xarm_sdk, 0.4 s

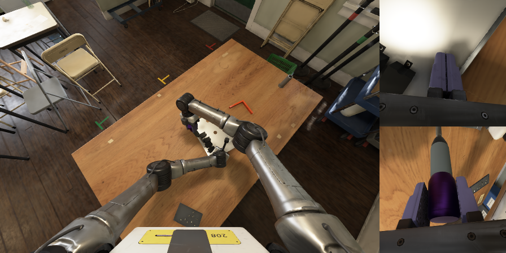R 477 -13 193, -45 -20 -87, -52 -74 43, 36. L 371 -211 28, 41 -29 -86, -58 -81 0, 0. Base. Head 0 69. Camera 216 0 883, 36 0 -93, 0 -100 0
right.set_servo_cartesian([476.7, -13.1, 193.3, 153.6, 13.2, -41.6])
right.set_gripper_position(327)
left.set_servo_cartesian([371.2, -210.9, 27.7, -179.8, -30.2, -35.7])
left.set_gripper_position(0)
base.move(0.0, 0.0, 0.0)
head.move(0.1, 68.8)

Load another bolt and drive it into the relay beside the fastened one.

right.set_servo_cartesian([476.0, -12.8, 191.8, 154.4, 13.5, -41.3])
right.set_gripper_position(4)
left.set_servo_cartesian([370.4, -210.0, 23.8, -179.7, -30.1, -35.6])
left.set_gripper_position(45)
